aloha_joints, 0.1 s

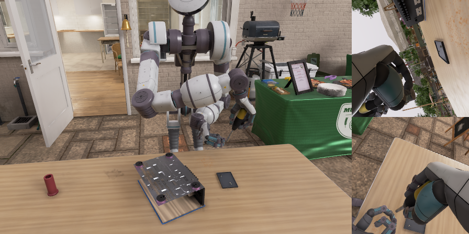R joints 67 11 -67 102 69 -93 3, 485 174 263, -20 -32 -92, 13 93 -35, 24, tips 20 34 152, 34 77 154, 8 80 154. L joints -10 12 -36 119 -85 -56 4, 459 134 130, 57 81 -16, -82 55 -16, 0, tips 25 -50 133, 28 -65 134, 9 -54 84. Torso joints 559. Base. Camera 1485 -258 782, -90 11 -42, 13 99 -1
[-0.175, 0.216, -0.623, 2.073, -1.485, -0.981, 0.069, 0.00, 0.025, -0.050, 0.133, 0.028, -0.065, 0.134, 0.009, -0.054, 0.084, 1.173, 0.197, -1.168, 1.781, 1.196, -1.630, 0.053, 0.20, 0.020, 0.034, 0.152, 0.034, 0.077, 0.154, 0.008, 0.080, 0.154, 0.559, 0.000, 0.000, 0.000]

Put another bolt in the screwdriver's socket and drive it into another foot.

[-0.175, 0.216, -0.623, 2.073, -1.486, -0.981, 0.069, 0.00, 0.024, -0.052, 0.132, 0.029, -0.063, 0.133, 0.009, -0.054, 0.084, 1.173, 0.199, -1.167, 1.786, 1.196, -1.631, 0.055, 0.08, 0.024, 0.065, 0.142, 0.031, 0.061, 0.149, 0.008, 0.064, 0.146, 0.559, 0.000, 0.000, 0.000]
